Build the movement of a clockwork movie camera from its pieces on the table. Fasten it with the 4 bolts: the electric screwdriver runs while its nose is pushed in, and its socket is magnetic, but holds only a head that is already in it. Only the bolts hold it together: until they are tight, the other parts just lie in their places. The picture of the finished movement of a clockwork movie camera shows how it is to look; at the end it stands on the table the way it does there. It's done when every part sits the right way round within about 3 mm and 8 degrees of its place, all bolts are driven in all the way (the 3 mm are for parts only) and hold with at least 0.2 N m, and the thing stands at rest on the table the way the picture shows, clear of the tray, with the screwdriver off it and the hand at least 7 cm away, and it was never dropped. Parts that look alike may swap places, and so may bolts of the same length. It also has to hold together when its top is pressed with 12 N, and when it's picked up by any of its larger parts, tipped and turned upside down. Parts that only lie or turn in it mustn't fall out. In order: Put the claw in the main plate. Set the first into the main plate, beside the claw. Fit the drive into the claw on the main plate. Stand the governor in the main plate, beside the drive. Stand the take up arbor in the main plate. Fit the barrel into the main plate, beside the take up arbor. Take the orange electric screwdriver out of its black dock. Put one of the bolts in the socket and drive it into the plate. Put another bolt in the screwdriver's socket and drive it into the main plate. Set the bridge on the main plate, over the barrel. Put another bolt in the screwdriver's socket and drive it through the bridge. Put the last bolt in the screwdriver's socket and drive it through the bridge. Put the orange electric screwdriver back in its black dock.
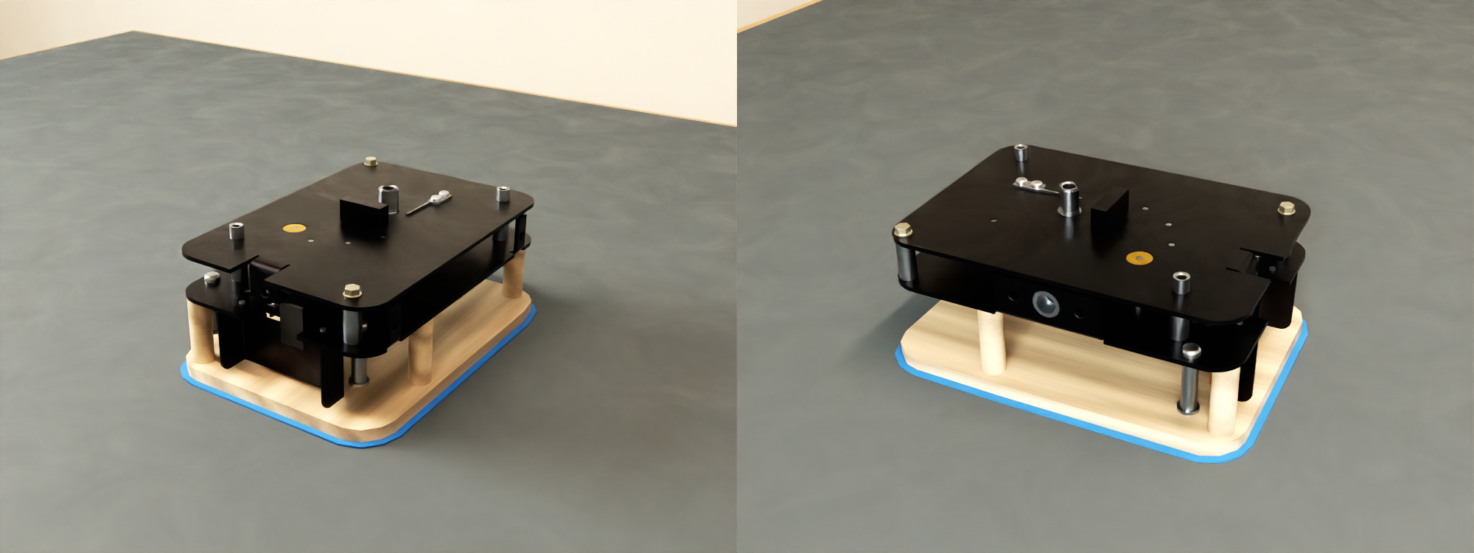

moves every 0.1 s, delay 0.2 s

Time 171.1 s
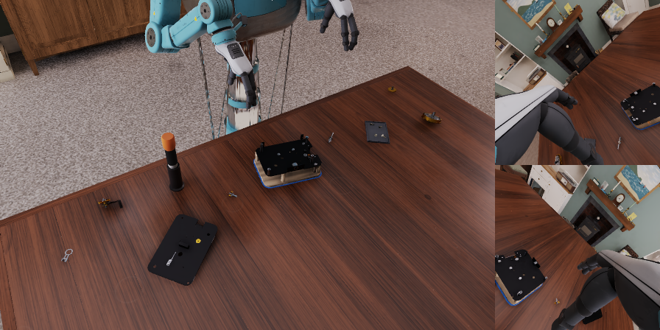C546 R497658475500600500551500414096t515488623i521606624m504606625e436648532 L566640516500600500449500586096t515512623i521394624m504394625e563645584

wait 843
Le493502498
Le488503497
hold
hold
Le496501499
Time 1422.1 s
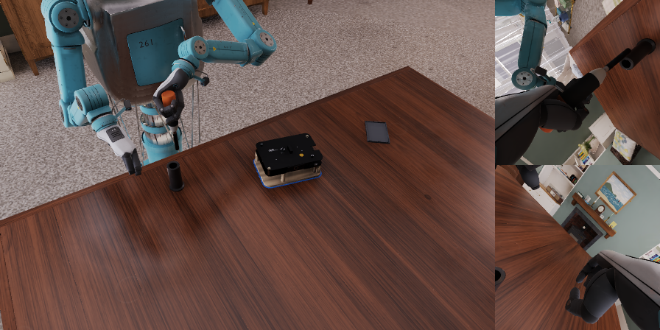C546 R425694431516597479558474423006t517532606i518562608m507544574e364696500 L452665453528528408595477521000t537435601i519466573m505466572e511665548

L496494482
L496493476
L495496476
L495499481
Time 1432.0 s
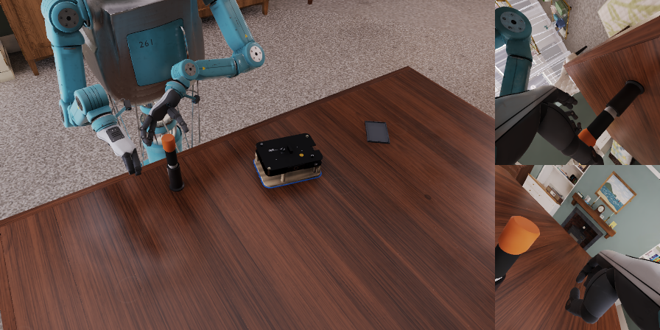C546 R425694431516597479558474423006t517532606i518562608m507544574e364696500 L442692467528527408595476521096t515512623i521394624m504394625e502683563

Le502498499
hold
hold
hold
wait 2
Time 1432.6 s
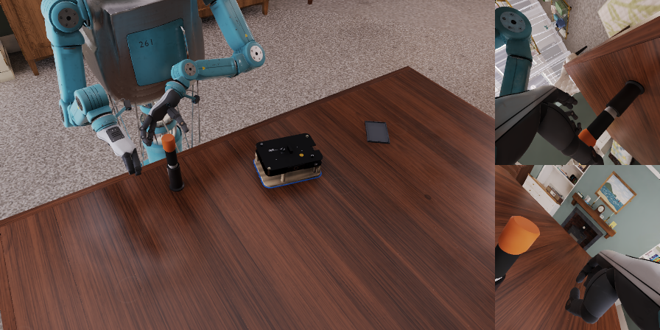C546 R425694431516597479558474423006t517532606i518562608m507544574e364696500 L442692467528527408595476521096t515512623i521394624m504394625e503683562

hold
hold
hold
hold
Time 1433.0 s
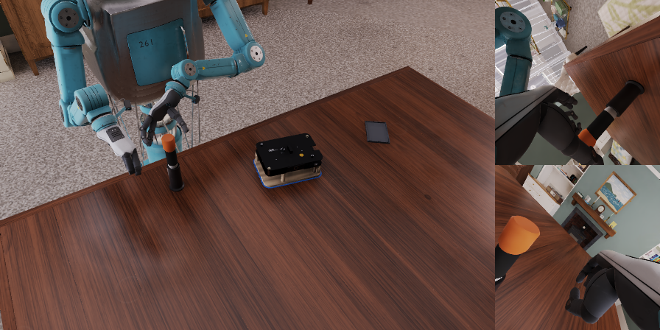C546 R425694431516597479558474423006t517532606i518562608m507544574e364696500 L442692467528527408595476521096t515512623i521394624m504394625e503683562

hold
hold
hold
hold
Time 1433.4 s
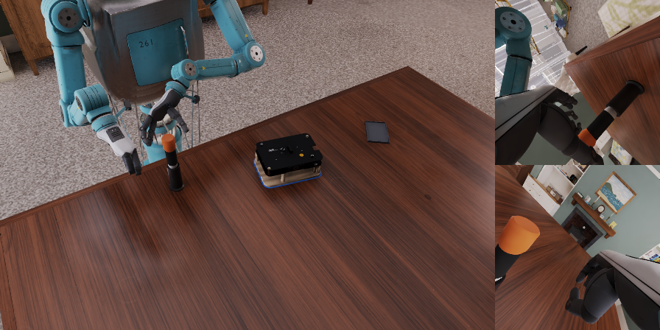C546 R425694431516597479558474423006t517532606i518562608m507544574e364696500 L442692467528527408595476521096t515512623i521394624m504394625e503683562

done
